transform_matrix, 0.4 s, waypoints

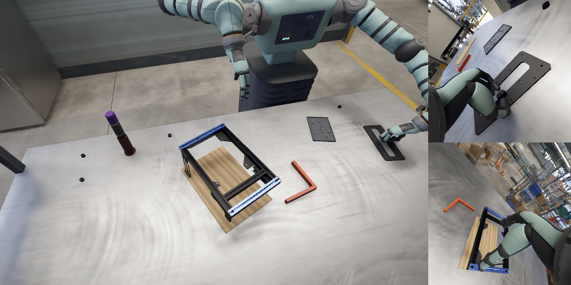R 448 -356 324, 0 0 -100, 100 0 0, 81, tips 13 -10 103, 18 89 104, 3 89 105. L 558 277 4, 0 0 -100, 17 98 0, 12, tips 14 -22 91, 14 -56 91, 5 -37 63. Base. Camera 995 -539 744, -63 10 -77, 20 98 -4
right matrix: 0.002 1.000 -0.004 0.448 1.000 -0.002 0.002 -0.356 0.002 -0.004 -1.000 0.324; gripper: 0.081; thumb: 0.013 -0.010 0.103; index: 0.018 0.089 0.104; middle: 0.003 0.089 0.105
left matrix: -0.985 0.173 0.000 0.558 0.173 0.985 0.001 0.277 0.000 0.001 -1.000 0.004; gripper: 0.012; thumb: 0.014 -0.022 0.091; index: 0.014 -0.056 0.091; middle: 0.005 -0.037 0.063
base: 0.000 0.000 0.000

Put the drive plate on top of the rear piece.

left matrix: -0.985 0.173 0.001 0.559 0.173 0.985 0.002 0.276 -0.001 0.002 -1.000 0.003; gripper: 0.005; thumb: 0.015 -0.027 0.091; index: 0.015 -0.052 0.091
